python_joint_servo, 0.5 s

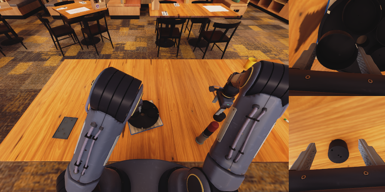R joints 1 35 -38 86 5 54 -116, 465 -444 118, 1 0 -100, 99 -16 1, 80. L joints -57 54 -50 105 27 45 30, 436 66 93, 1 0 -100, 55 -84 0, 73. Torso joints 479. Base. Head 0 50. Camera 50 -2 728, 64 0 -77, 0 -100 0
right.servo_j([0.021, 0.618, -0.671, 1.505, 0.092, 0.935, -2.024])
right.gripper.move(0.080)
left.servo_j([-0.988, 0.935, -0.875, 1.826, 0.477, 0.782, 0.530])
left.gripper.move(0.073)
torso.move(0.479)
base.move(0.000, 0.000, 0.000)
head.move(0.001, 0.878)

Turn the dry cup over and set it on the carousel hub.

right.servo_j([0.194, 0.669, -0.645, 1.397, 0.148, 0.953, -2.195])
left.servo_j([-0.984, 0.963, -0.864, 1.823, 0.504, 0.765, 0.565])
left.gripper.move(0.063)
head.move(0.000, 0.878)
